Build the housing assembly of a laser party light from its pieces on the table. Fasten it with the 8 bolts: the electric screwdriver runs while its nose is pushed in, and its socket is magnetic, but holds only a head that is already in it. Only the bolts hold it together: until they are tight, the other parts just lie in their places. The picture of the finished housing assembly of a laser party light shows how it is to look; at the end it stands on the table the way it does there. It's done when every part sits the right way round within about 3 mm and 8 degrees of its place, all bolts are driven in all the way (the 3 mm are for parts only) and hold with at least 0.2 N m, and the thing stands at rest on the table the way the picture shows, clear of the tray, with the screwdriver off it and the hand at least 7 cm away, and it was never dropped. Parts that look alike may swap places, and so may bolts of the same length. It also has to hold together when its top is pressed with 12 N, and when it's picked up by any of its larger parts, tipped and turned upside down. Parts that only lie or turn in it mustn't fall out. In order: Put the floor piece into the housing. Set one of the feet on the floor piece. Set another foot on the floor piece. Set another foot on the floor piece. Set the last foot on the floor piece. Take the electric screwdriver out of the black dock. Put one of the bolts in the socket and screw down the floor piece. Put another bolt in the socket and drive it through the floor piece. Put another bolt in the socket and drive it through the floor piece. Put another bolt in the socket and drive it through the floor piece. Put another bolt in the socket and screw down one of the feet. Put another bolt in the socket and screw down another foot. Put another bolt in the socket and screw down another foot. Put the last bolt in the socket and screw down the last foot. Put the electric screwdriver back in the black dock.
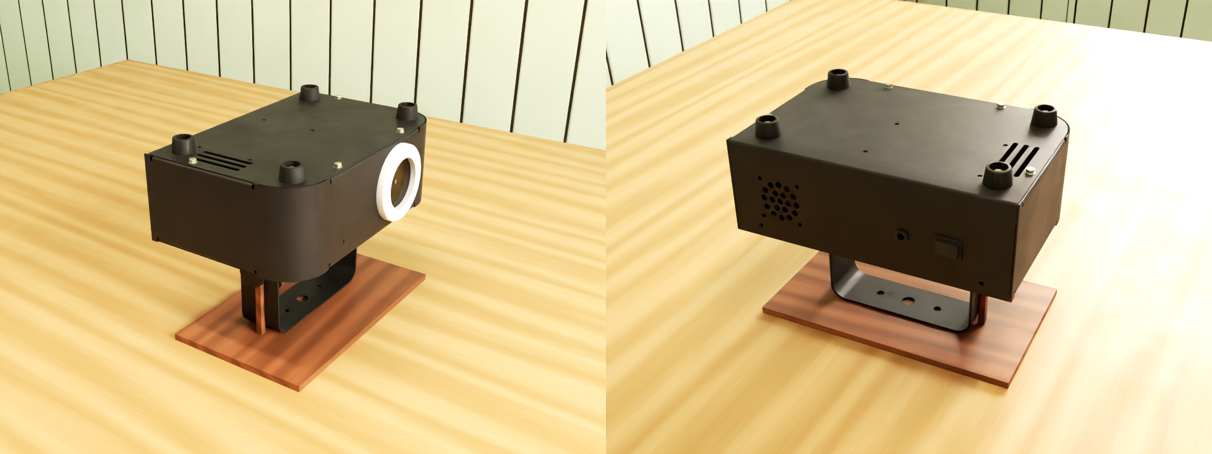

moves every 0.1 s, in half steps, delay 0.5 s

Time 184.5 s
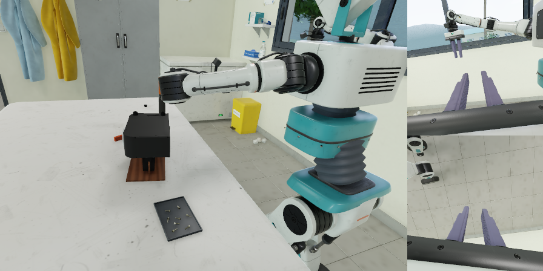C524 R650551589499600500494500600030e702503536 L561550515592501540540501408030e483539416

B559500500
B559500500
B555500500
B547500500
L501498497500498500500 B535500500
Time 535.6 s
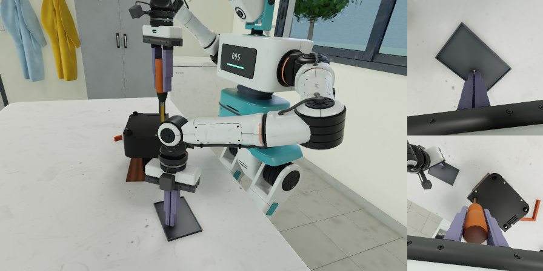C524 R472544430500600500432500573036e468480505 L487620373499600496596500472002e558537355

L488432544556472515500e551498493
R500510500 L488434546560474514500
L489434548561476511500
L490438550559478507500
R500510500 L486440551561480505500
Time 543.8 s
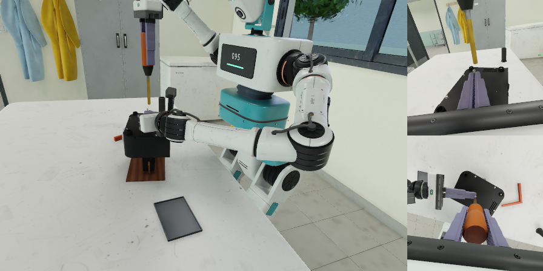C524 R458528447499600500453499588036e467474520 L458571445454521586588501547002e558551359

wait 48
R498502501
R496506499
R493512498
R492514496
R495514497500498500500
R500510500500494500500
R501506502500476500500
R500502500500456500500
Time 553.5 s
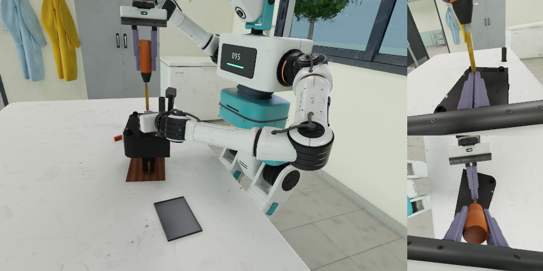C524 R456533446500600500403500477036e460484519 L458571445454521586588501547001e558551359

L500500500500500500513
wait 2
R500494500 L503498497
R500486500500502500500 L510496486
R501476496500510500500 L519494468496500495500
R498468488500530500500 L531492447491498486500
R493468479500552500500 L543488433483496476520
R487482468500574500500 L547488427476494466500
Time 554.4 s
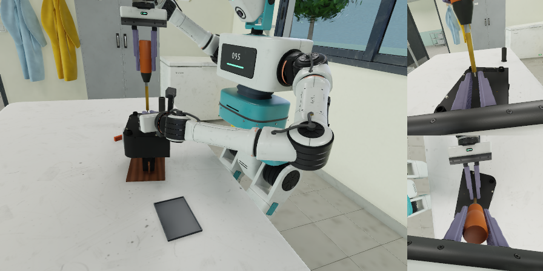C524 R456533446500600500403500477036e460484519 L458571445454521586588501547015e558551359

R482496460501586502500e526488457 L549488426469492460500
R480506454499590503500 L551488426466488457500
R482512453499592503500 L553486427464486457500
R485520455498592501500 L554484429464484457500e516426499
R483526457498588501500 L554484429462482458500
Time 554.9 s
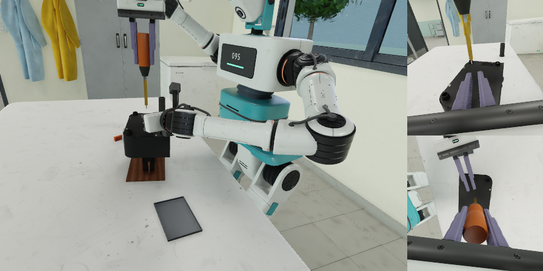C524 R455527444500600500400500499036e463481515 L464569434455531584587495549014e565542355

R483530463500580500500 L555484431461480458500
R488532472500564500500 L555484431461480460500
R494526483499540503500 L553482431459478461500
R498516494499518503500 L549482433456476464500e480444515
R498508501500506500500 L546482436455474467500
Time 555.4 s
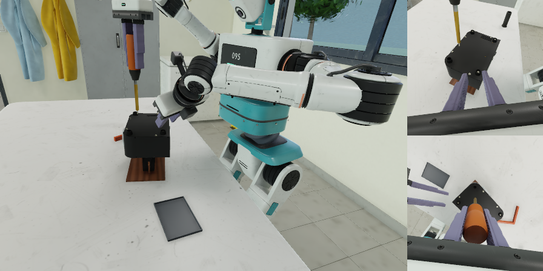C524 R451529433500600500433500575036e468480502 L478564415466569563575480563034e573520351

L542482443458476470500
R500500500 L531486460466482476500
L518492477476488485500
L508498491
L503500497497500497500
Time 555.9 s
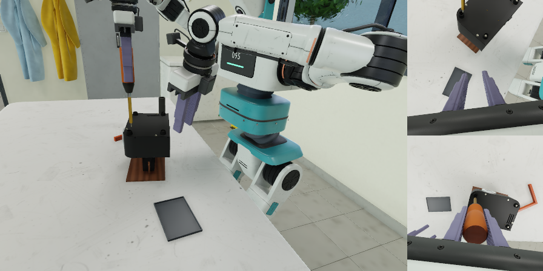C524 R449537426499600500477499597036e470484496 L492559396486595527553484584034e573506353

hold
hold
hold
L501500502
hold
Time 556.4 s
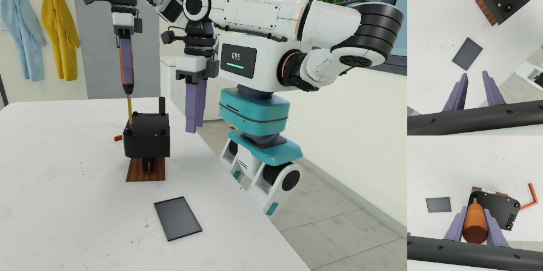C524 R448538426500600500478500597036e469484496 L499556387501600500537500593034e568498356

hold
hold
hold
hold
hold
hold
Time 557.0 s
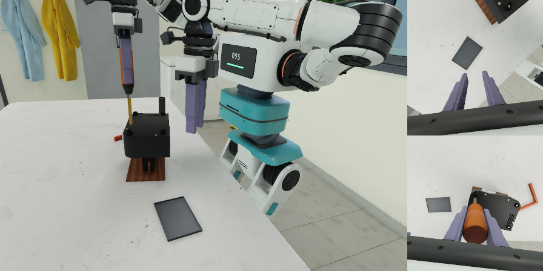C524 R448538426500600500477500597036e469484496 L499556387502600500538499593034e567498357

hold
hold
hold
hold
hold
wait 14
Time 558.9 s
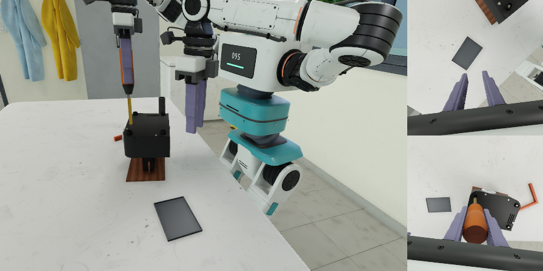C524 R448538426500600500477500597036e469484496 L499556387502600500538499593034e567498357

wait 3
R500498500
R497502499
R493506498
R492510496
R495510497500502500500
R497510499500508500500
R498506501500520500500
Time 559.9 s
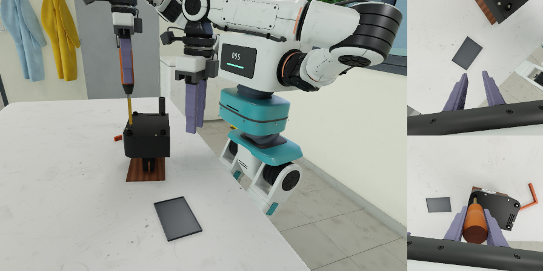C524 R448538426500600500477500597036e469484496 L499556387502600500538499593034e567498357

R500504500500542500500
R502502499500562500500
R502500499500570500500
R500498500500556500500e510490499
R500498500500516500500
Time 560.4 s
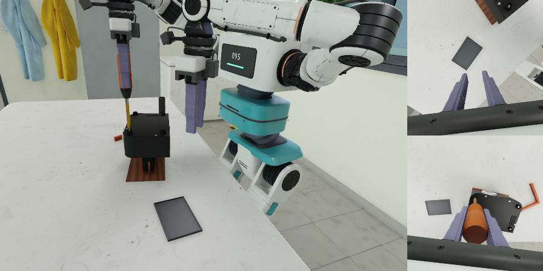C524 R447541426500600501482499598036e469486495 L499556387502600500538499593034e567498357

R500498500501474502500
R501498502501442502500
R501498502500430500500
R501498502499442498500
R501498502500462500500
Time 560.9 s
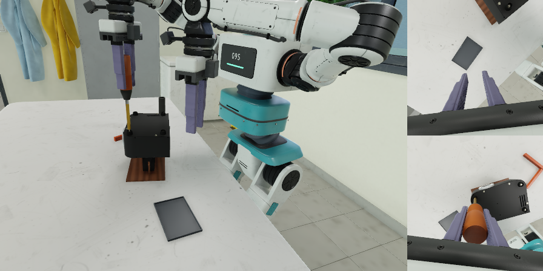C524 R447542425500600501531499595036e470485495 L499556387502600500538499593034e567498357

R500498500500480500500
hold
hold
hold
hold
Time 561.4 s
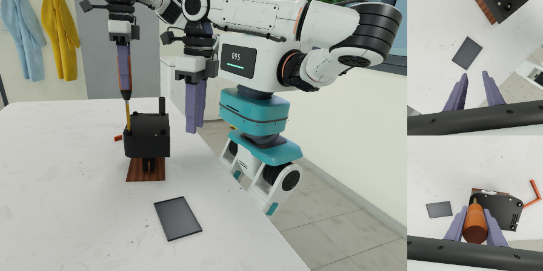C524 R447542426500600501483499599036e469486496 L499556387502600500538499593034e567498357

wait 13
R501498502
R501500502
R503500501
R503500501
R500502500
R500502500
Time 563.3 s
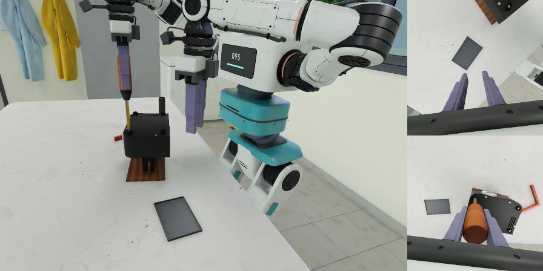C524 R447542426500600501477499597036e469486496 L499556387502600500538499593034e567498357

R500502500
hold
R502500499
R502500499
hold
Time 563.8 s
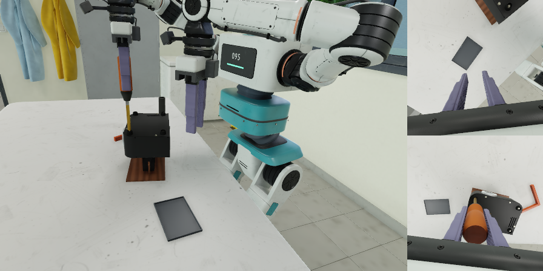C524 R447543426500600501478499597036e468486496 L499556387502600500538499593034e567498357

R503500501
hold
R501500502
R499500503
hold
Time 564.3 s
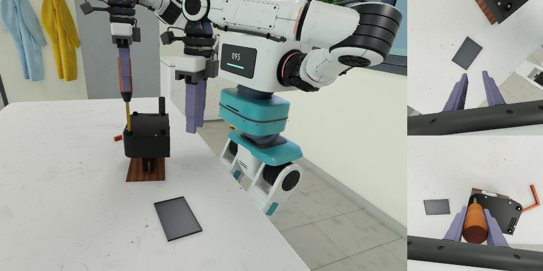C524 R447544426499600501478499597036e468487496 L499556387502600500538499593034e567498357

R498500501
R497500499
R499500498
R501498497
R503498497
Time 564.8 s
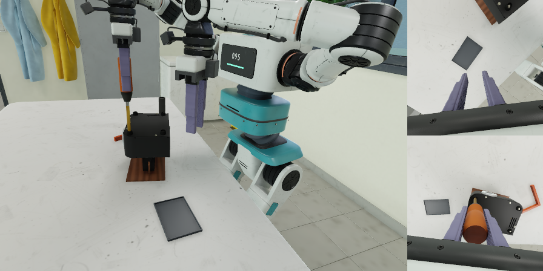C524 R447544426499600500477500597036e468486497 L499556387502600500538499593034e567498357

hold
R503500501
hold
R501500504
R499500504
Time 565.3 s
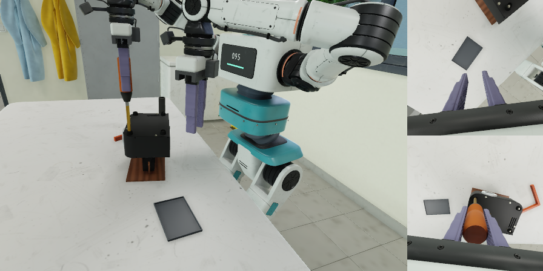C524 R447544426500600501477499597036e468487496 L499556387502600500538499593034e567498357

R499500504
R499500504
R499500504
R499500504
hold
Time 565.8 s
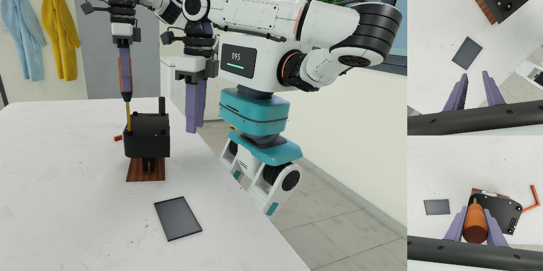C524 R447544426499600500477500597036e468486497 L499556387502600500538499593034e567498357

hold
hold
hold
hold
hold
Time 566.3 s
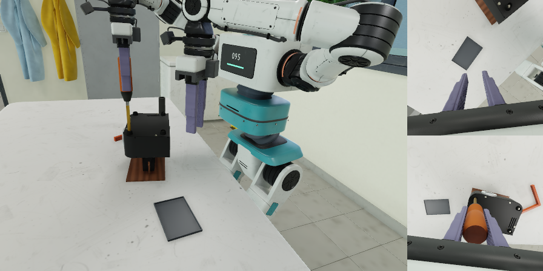C524 R447544427500600500477500597036e467486498 L499556387502600500538499593034e567498357

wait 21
R500500500
hold
R501500497
R501504497
R501508497
R502510499
R500512500
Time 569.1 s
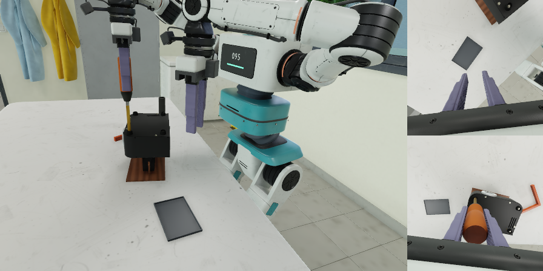C524 R447544426500600500477500597036e467486498 L499556387502600500538499593034e567498357

hold
R500510500
hold
hold
hold
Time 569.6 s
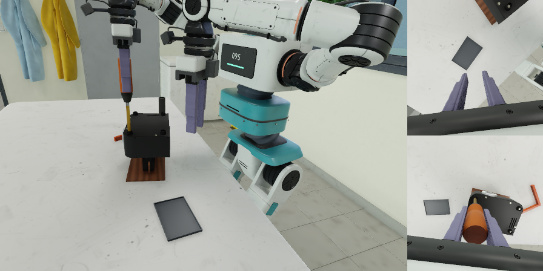C524 R447544426499600500477500597036e468487497 L499556387502600500538499593034e567498357

R500510500
hold
hold
hold
hold
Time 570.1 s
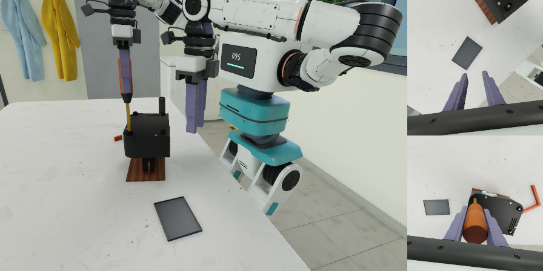C524 R447545426499600500477500597036e468487497 L499556387502600500538499593034e567498357

hold
R500510500
hold
hold
hold
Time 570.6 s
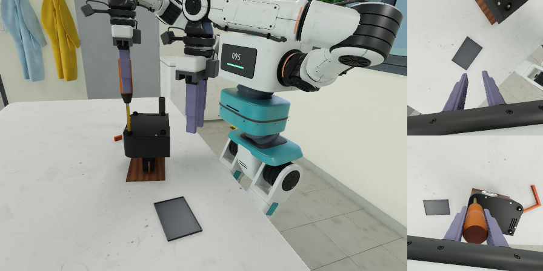C524 R447545426499600500477500597036e468487497 L499556387502600500538499593034e567498357

R500510500
hold
hold
hold
hold
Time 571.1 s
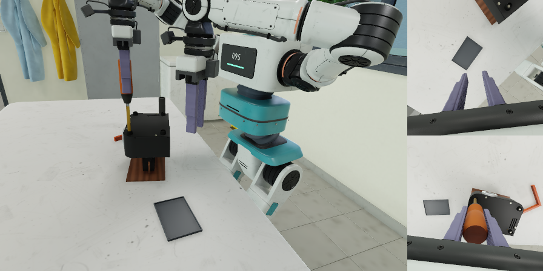C524 R447545426499600500477500597036e467487497 L499556387502600500538499593034e567498357

R500510500
hold
hold
hold
R499510498
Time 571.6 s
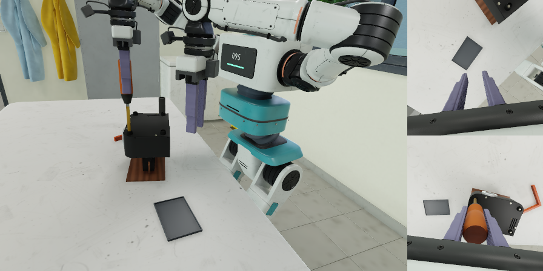C524 R447545426499600500477500597036e467487497 L499556387502600500538499593034e567498357

hold
hold
hold
hold
R500510500
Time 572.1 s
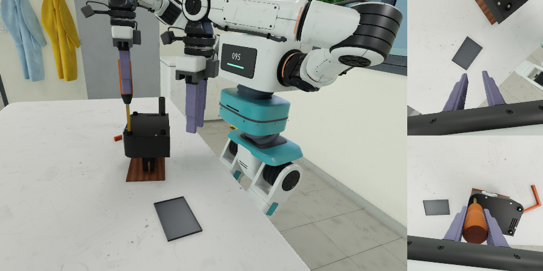C524 R447545426499600500477500597036e467487497 L499556387502600500538499593034e567498357

hold
hold
hold
hold
hold
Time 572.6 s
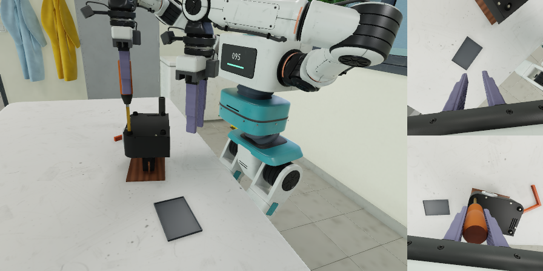C524 R447546426499600501477499597036e467487497 L499556387502600500538499593034e567498357

hold
hold
hold
hold
hold
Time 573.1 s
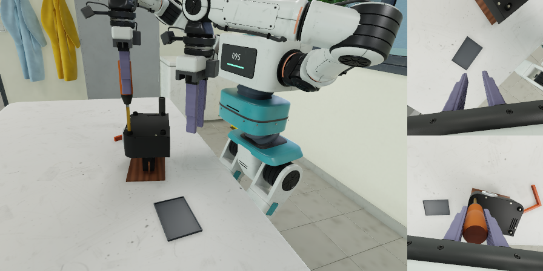C524 R447546426499600500477499597036e467487497 L499556387502600500538499593034e567498357

hold
hold
hold
hold
hold
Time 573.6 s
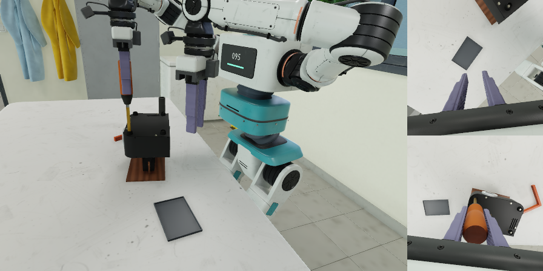C524 R447546426499600500477499597036e467487497 L499556387502600500538499593034e567498357

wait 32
R500506500
R500500500
R500490500
R499476503496498499500
R495464510487496498500
R486462522470492498500
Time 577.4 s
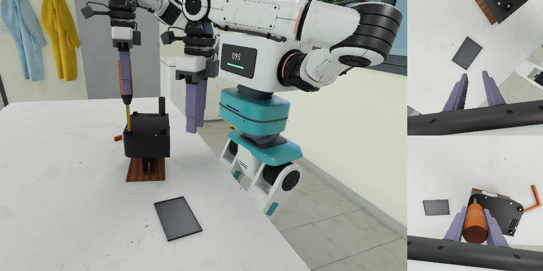C524 R447546426499600500477499597036e467487497 L499556387502600500538499593034e567498357

R481476532456488496500
R478484541449488494500
R478486548447488493500e458530664
R478484554446488495500
R479478562448490496500
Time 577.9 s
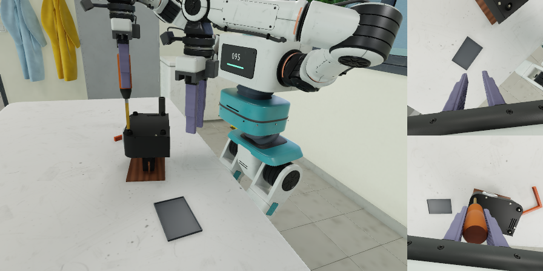C524 R446541427500600493475506597036e466485500 L499556387502600500538499593034e567498357

R478472571451492500500
R478468577456492500500
R481466582458492500500
R483468586462492500500
R482472591467494503500
